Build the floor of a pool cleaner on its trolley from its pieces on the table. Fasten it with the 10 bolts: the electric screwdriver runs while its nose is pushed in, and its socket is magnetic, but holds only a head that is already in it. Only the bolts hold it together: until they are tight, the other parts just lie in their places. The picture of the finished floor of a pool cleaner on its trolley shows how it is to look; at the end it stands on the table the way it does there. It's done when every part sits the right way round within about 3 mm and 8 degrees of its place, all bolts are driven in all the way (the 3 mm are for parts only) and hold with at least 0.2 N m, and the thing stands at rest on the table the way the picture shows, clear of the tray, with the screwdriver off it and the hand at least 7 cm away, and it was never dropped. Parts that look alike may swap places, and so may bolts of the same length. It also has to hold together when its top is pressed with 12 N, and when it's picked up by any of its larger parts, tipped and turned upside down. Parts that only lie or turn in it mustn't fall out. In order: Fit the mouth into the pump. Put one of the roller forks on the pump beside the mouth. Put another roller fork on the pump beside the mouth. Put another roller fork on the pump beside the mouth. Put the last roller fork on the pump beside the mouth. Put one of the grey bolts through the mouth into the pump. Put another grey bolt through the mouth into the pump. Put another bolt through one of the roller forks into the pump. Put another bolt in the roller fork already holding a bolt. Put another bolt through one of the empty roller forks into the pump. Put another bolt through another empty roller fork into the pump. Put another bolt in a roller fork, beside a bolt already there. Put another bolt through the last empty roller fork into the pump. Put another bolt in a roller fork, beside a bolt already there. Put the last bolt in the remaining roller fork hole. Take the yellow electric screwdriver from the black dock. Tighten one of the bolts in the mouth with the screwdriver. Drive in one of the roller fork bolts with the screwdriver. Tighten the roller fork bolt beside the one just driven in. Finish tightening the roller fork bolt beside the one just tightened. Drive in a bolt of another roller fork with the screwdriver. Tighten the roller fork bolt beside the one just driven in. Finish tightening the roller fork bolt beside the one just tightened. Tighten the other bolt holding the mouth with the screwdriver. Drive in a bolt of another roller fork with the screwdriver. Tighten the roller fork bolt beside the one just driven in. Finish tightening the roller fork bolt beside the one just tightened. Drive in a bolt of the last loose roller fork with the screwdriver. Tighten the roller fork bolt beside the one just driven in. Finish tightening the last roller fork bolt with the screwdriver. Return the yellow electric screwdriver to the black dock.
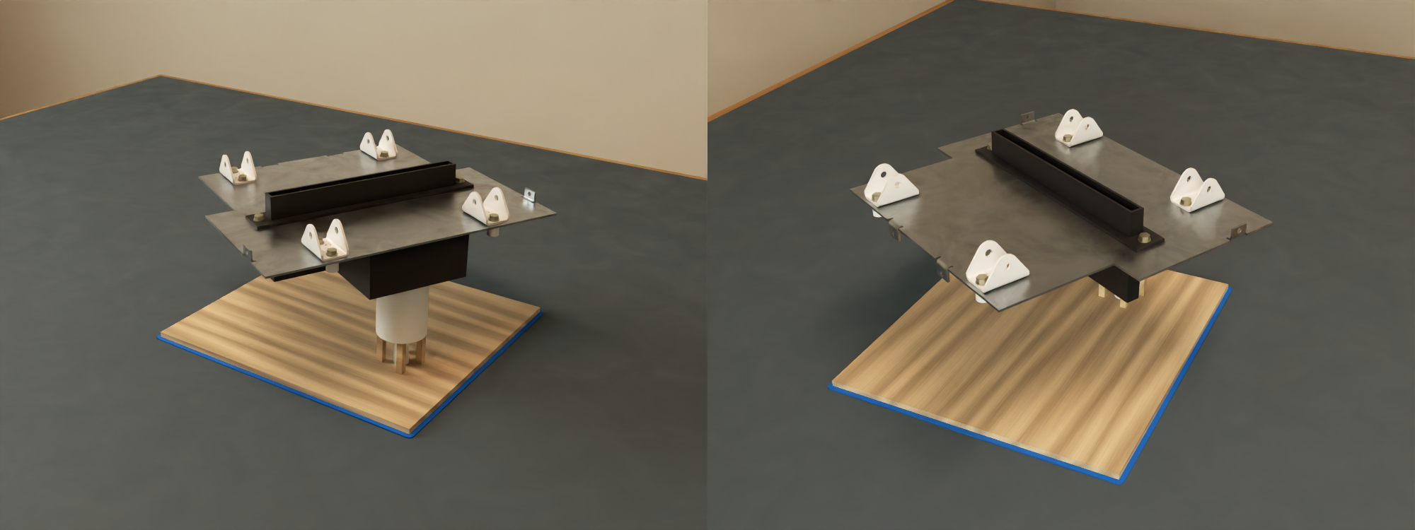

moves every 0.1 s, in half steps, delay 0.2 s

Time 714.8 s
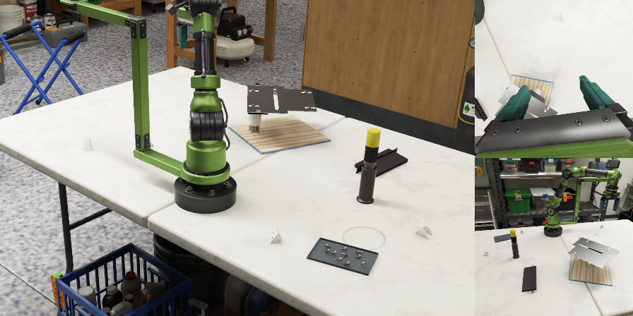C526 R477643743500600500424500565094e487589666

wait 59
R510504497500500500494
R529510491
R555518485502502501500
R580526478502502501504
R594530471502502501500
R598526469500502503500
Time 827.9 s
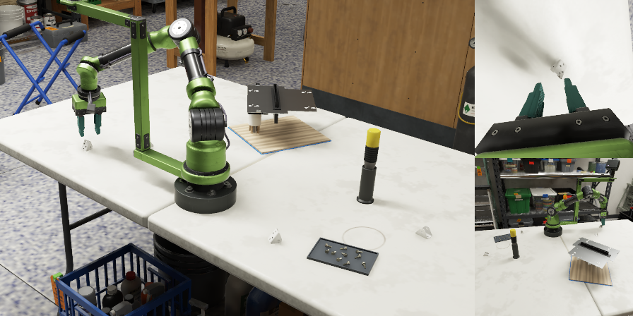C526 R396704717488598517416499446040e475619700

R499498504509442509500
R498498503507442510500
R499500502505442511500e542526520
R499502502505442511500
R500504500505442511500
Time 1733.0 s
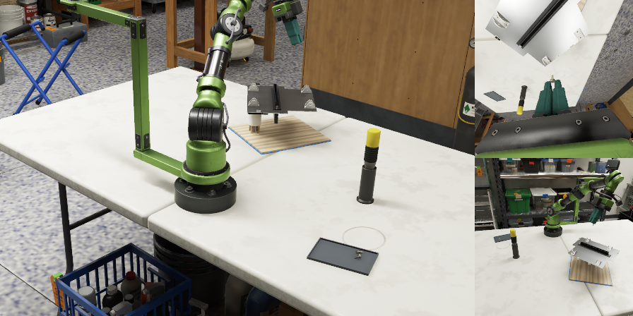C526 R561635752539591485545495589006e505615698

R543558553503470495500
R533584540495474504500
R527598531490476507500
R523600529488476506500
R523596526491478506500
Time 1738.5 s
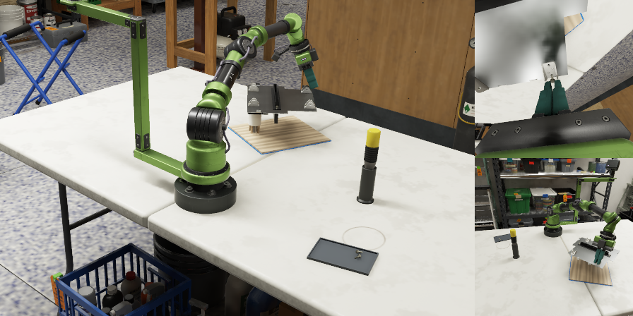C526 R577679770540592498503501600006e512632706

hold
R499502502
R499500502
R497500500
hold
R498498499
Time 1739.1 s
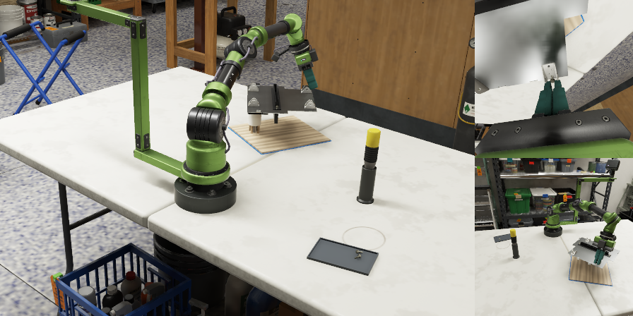C526 R577679770539592498503501600006e512632706

R501498498
hold
R503500500
R503500502
hold
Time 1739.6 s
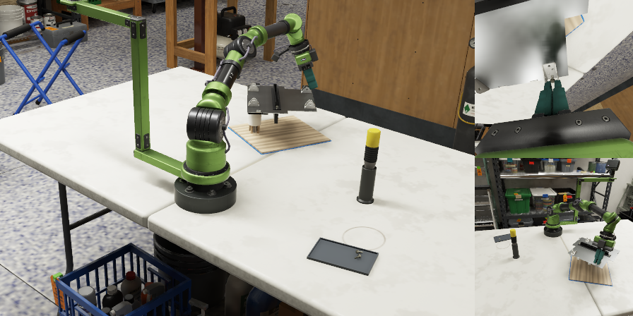C526 R577679770539592498503501600006e512631706

R500500503
hold
R499500502
R497500500
hold
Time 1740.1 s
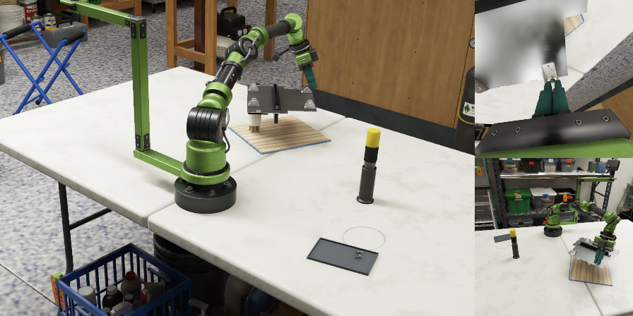C526 R577679770539592498503501600006e513632706

R498502499
R500504500
hold
hold
hold
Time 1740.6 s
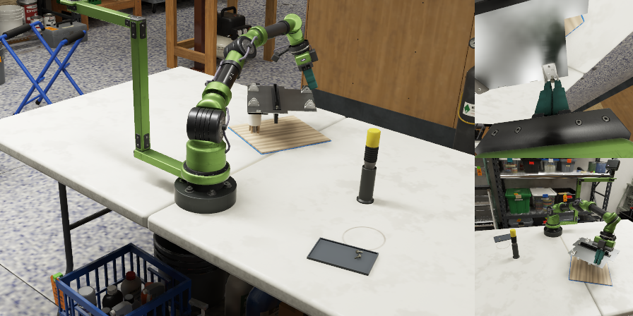C526 R577679770539592498503501600006e512632706

hold
hold
hold
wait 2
R500500500500500497500
R500500500499500494515
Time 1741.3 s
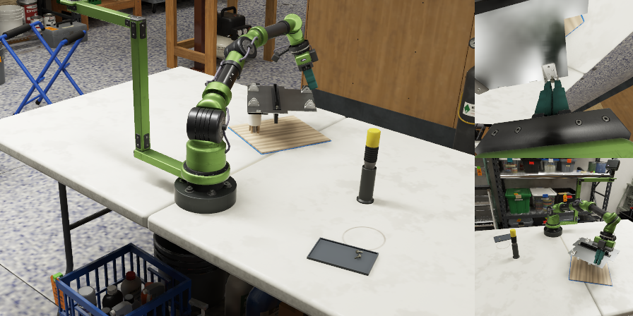C526 R577679770539592498503501600006e512632706

R500500500501500496504
hold
hold
hold
hold
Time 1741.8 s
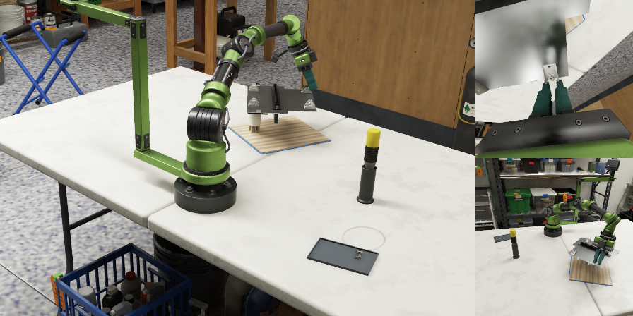C526 R577679770541591498503501600010e510631706

hold
hold
hold
hold
hold
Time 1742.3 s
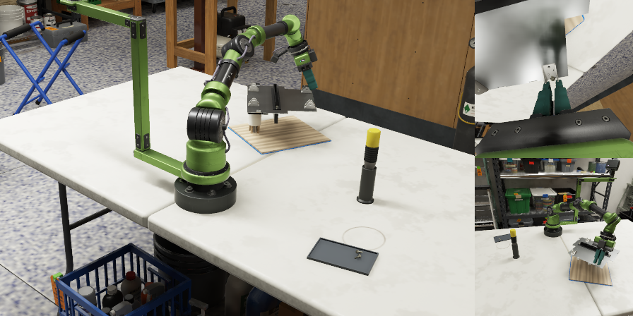C526 R577679770541591498503501600010e510631706

hold
hold
hold
hold
hold
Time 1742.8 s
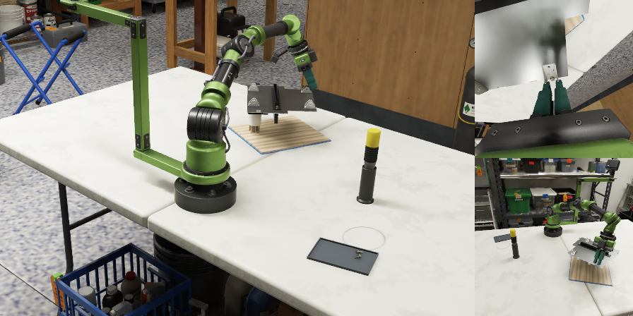C526 R577679770541591498503501600010e510631706

hold
hold
hold
hold
hold
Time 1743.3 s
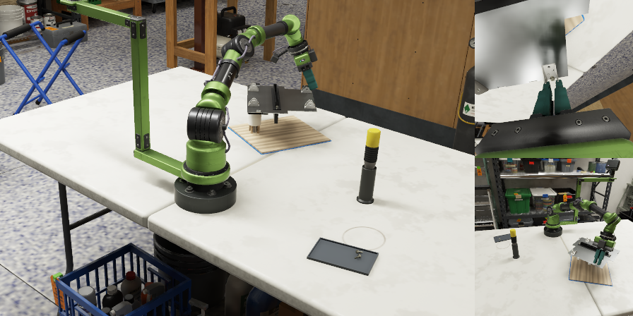C526 R577679770541591498503501600010e510631706

hold
hold
hold
hold
hold
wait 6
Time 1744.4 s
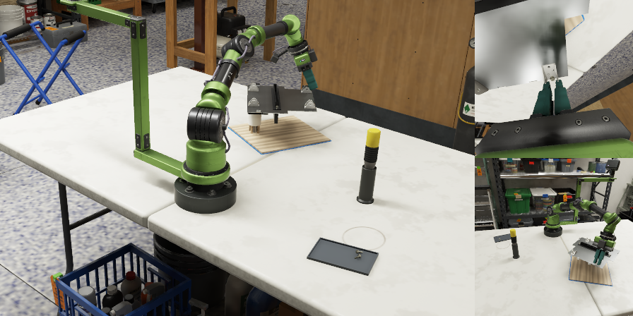C526 R577679770541591498503501600010e510631706

hold
hold
hold
hold
hold
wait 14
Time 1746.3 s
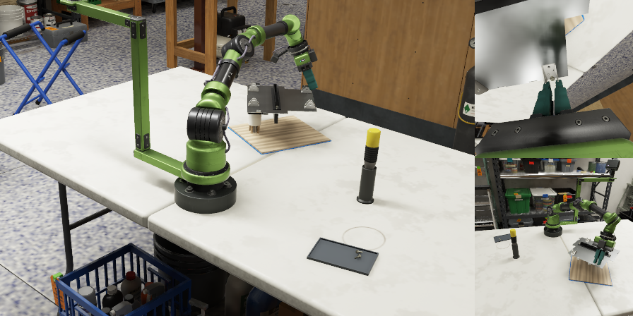C526 R577679770541591498503501600010e510631706

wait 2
R504492498
R511476495
R514464483501498498504
R509466457501496498500
R502474435502496501500
R499480416502494501500
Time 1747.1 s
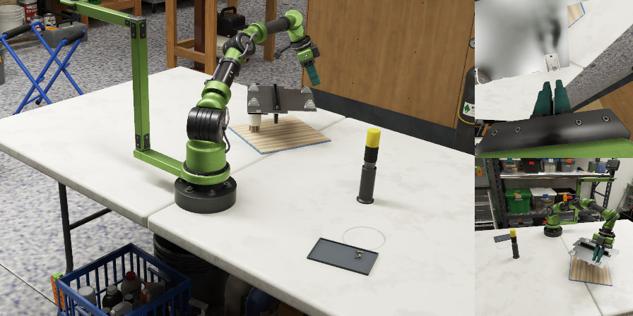C526 R579673764542591500501500600010e509624703

R498486403502492501497
R497496394502492501500e461422438
R498506393502492501500
R498514393500492503500
R498518393500494503500
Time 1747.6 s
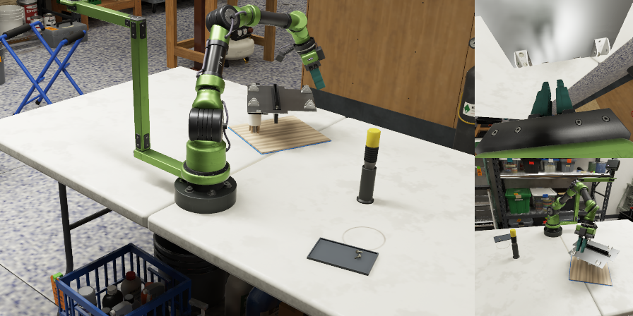C526 R579671740541591505494497600011e498602687

R497520394502494501500
R496522396502492501500
R497522394502492501500
R498520393500492503500
R497518394500492503500
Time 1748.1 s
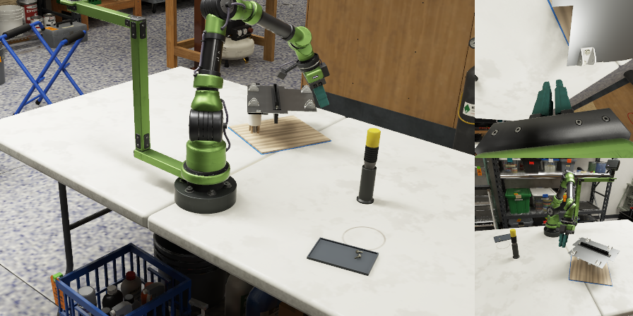C526 R579676712540591510487495599011e497590667

R497518394502494501500
R498520396502494501500
R500520394503492502500
R500518394503492502500
R497516394502492501500
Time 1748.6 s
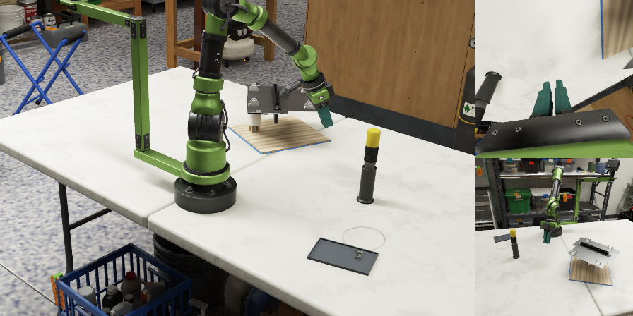C526 R579681684538591515480492598011e498585648

R498514396500492503500
R502512394500492503500
R505510393502492501500
R507506394502492501500
R508504395502492501500
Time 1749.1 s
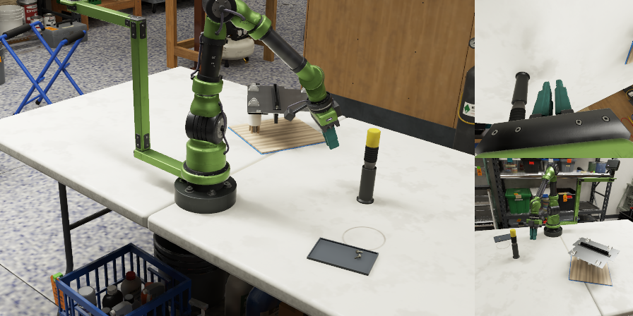C526 R579684652534592520472489595011e498584638

R511502395502492501500
R511502395500490503500
R510502394499490502500
R510502394500490500500
R510500394502492501500
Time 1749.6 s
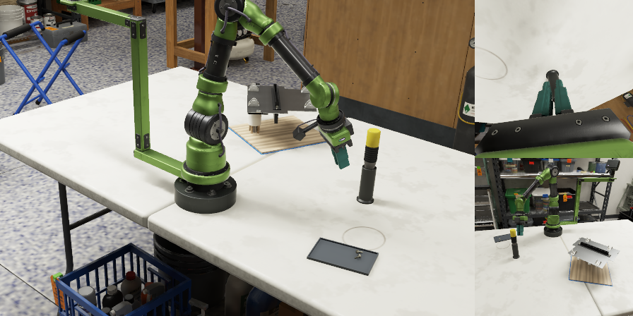C526 R582685624531592524466487593011e509586644

R511500392502492501500
R508504393502492501500
R507512397502492501500
R509522401500492503500e575546450
R507536407500492503500
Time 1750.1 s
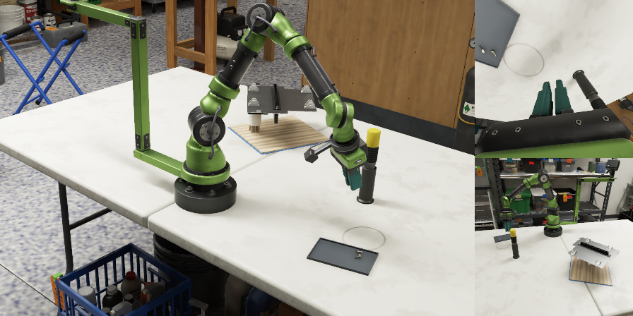C526 R585686599528592529459484590011e530594637

R506550413502492501500e566560439
R504560415502492501500e572576444
R507566419502492501500e573590449
R505566437500494500500e561586463
R504560461e547574479
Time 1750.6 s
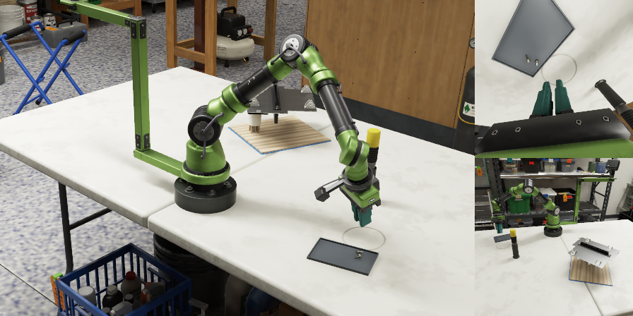C526 R587700575523591533453481586011e550613622

R503542482e532550496
R502524494
R500510500
hold
hold
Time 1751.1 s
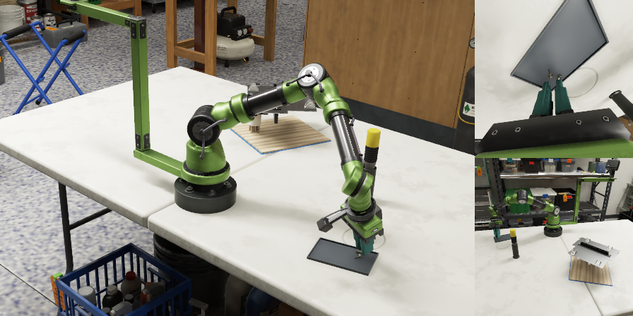C526 R588710570523591533452481586011e557625620

hold
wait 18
R503504500e506510502
R506510499502504501500
R504514501500506503500
R501514498
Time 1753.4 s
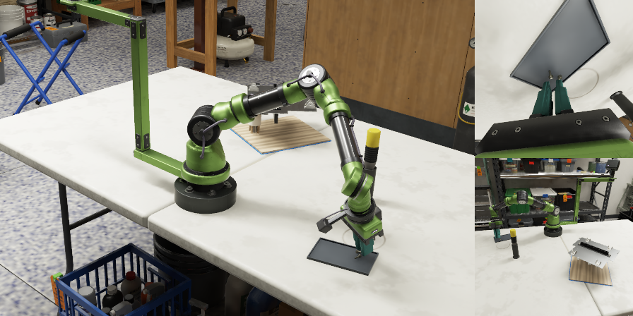C526 R588711570523591533454481586011e558626620

R500510500500502500500
hold
hold
hold
hold
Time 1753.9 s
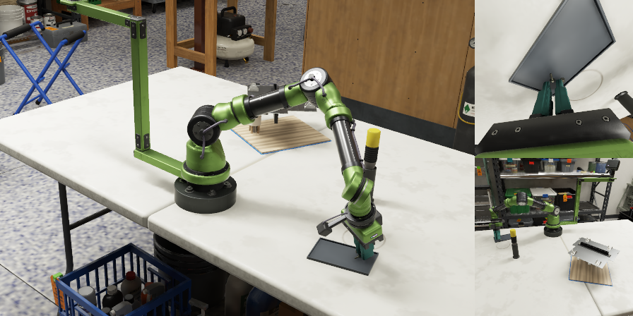C526 R588713570523592533455481587011e559627620

hold
hold
hold
hold
R500502497500502503489
R500502497500504503500
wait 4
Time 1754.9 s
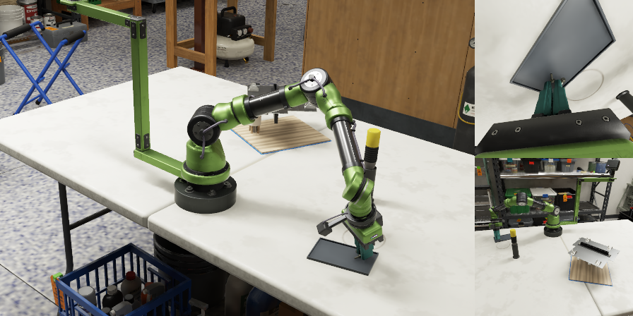C526 R588713570523592532457480588006e559628620

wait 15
R500492500
R499472502
R496450512500498500500
R493434534501492498500
R490426555504486498500e473442545
R489424571504484498500
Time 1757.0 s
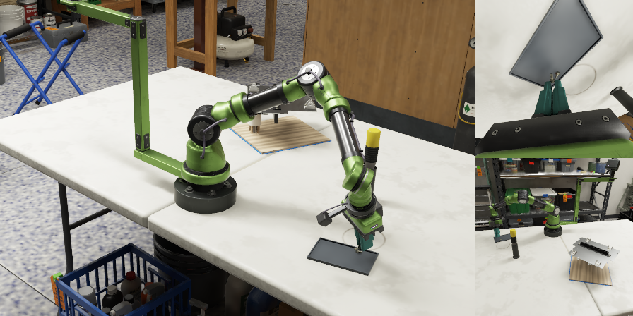C526 R587701574523592533453480586006e556620623

R487430580505484496500
R486440586505482496500
R484452592505482496500e452448557
R482466598505482496500
R481480602505482496500
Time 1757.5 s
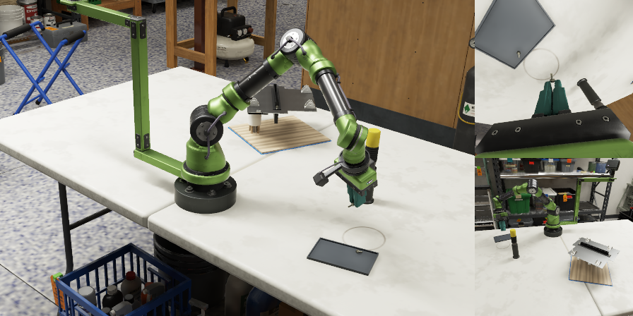C526 R584686594521590539441480578006e544605638

R480490606505482496500e444464554
R481496609503482495500
R480500611503484495500
R480500611505484496500e439474540
R479500608506482495500
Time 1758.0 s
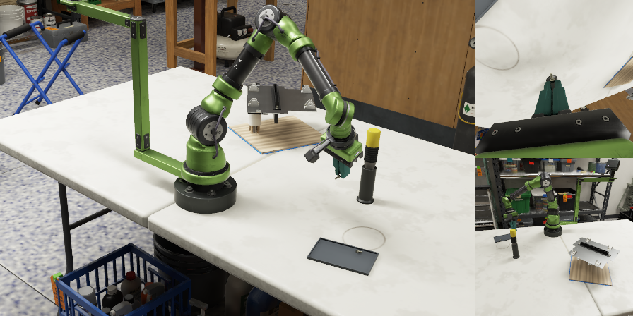C526 R577683625518587545428480566006e528594651

R478500607506482495500
R479498608505484496500e438482522
R479498608505484496500
R479498608506484495500e445490515
R479496608506484495500
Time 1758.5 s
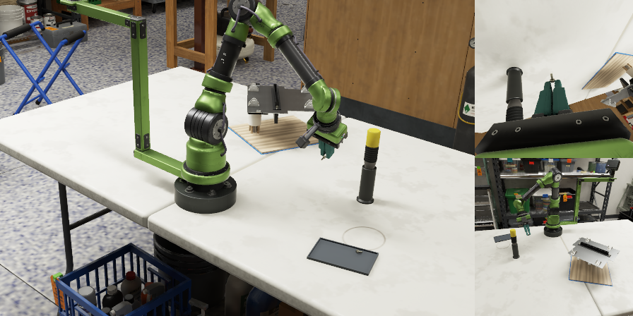C526 R572683651514585551418481555006e511589658

R479494608505484493500
R479490605505484493500e455496512
R477480604506484492500
R474472605506484492500e447500516
R472466605506484492500
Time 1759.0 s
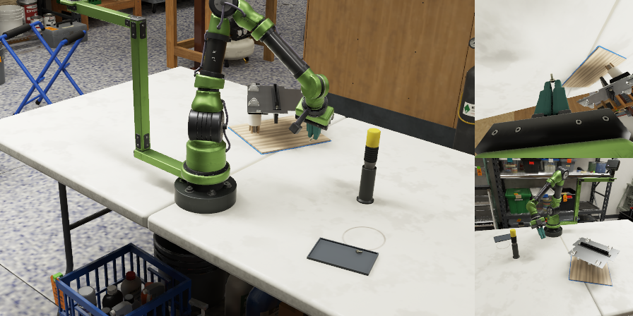C526 R566681680512582556410484541006e498588661

R470466604506484492500e443520553
R471464602507484493500e440538580
R474464602507484493500e440558602
R475466597507484493500e441588620
R474470595507486493500e448614625
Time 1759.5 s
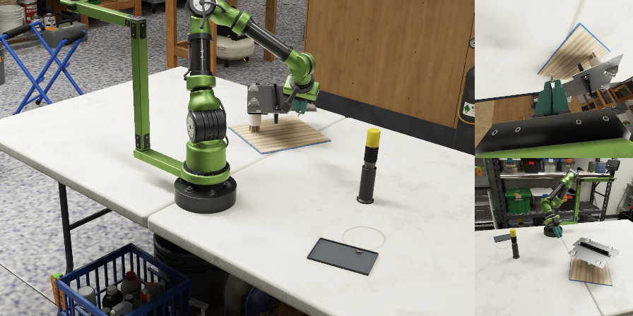C526 R558671707509578562404489528006e481596677

R475472597507486493500e456626609
R472476601507484493500e467624587
R473486603507484493500e478614565
R474498605507484493500e483604547
R474510602507486493500e489596536
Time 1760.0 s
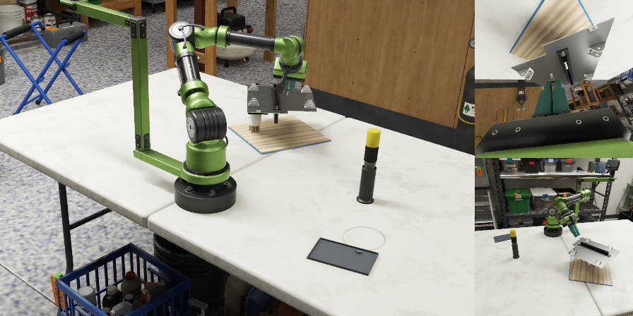C526 R549665736505573568401495512006e470627703

R476520591507488493500e491588526
R483530569506490495500
R490534545505494496500e498560513
R498528520e503550510
R501520506
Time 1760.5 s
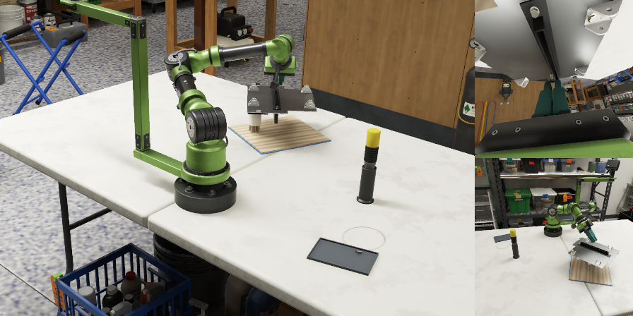C526 R544670754502570571400500503006e467648710

R503510500500500500500
hold
hold
hold
hold
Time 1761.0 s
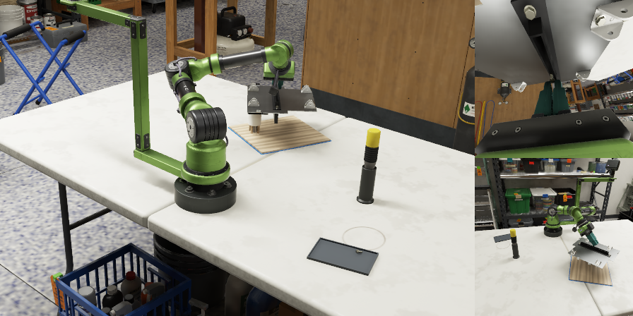C526 R544673755502570572400500503006e467652710

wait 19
Re502508501
R497502500503502500500
R497504500510504500500e496534502
R497506500510504500500
R498508499507502500500e499530502
hold
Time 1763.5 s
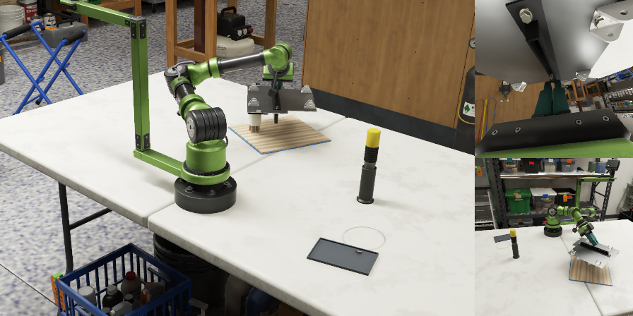C526 R544674755504566575400500506006e466657711

R500502500500500500514
R499500502500500500507
hold
hold
hold
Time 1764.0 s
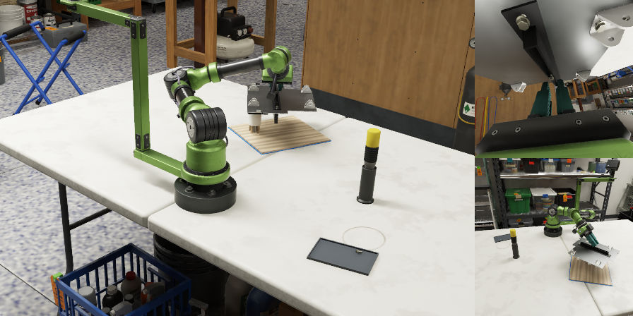C526 R543674755504565576400500506020e466660711

hold
hold
R502498501494500501500e508506503
R502496501484500501500e517510504
R500500500472498502500e521498505
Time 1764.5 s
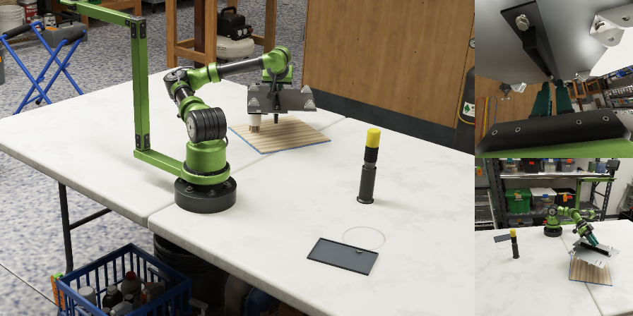C526 R544674755504567574400500506013e467660711

R499504502462496502500
R500504500456496503500
R500502500454498502500
R501502498456498500500
R501500498460498501500
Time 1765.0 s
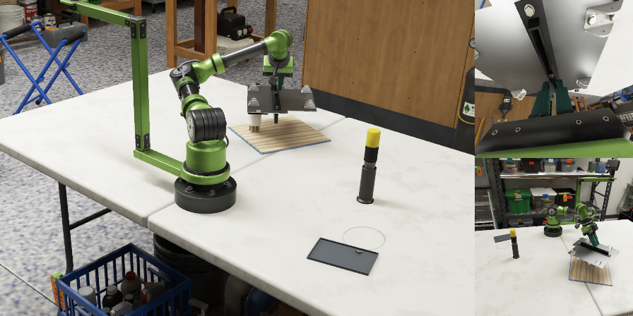C526 R544675755501588548400500503013e472654712

R500500497470498501500
R500500497483498500500
R500500500493500500500
R500500500497500500500
R500500500
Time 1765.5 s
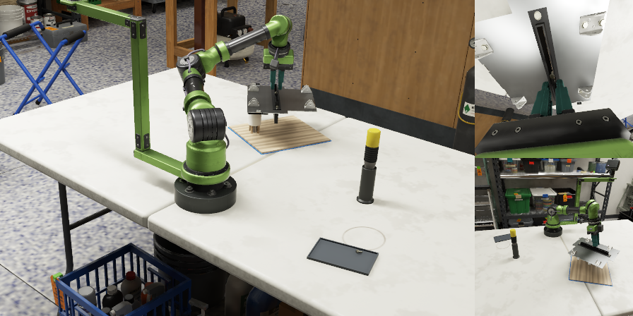C526 R544675755501597526400500502013e476648712

hold
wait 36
R500500500500492500500
R498502499500482500500
R497502500500472500500
R496500499500466500500
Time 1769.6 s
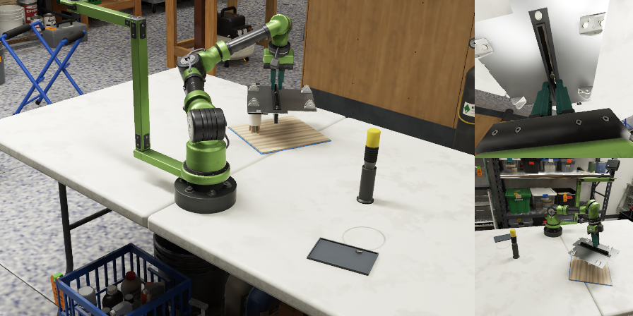C526 R543675755499597526400500497013e477646712

R496500499500466500500
R497502498500466500500
R497502498500464500500e511478495
R497500498500464500500
R497502498500466500500
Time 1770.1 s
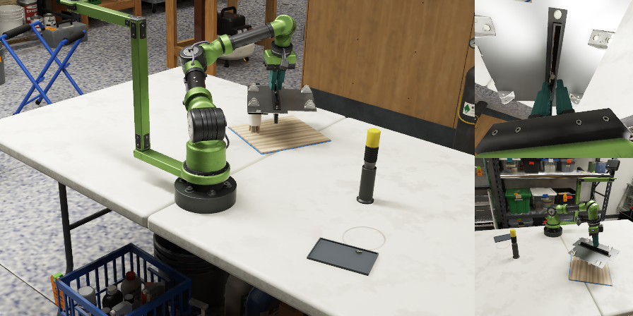C526 R542675755491597524407500464013e479639710

R497502498500466500500
R497502498500466500500
R497502498500466500500
R497504498500474500500
R498506499500488500500e503486495
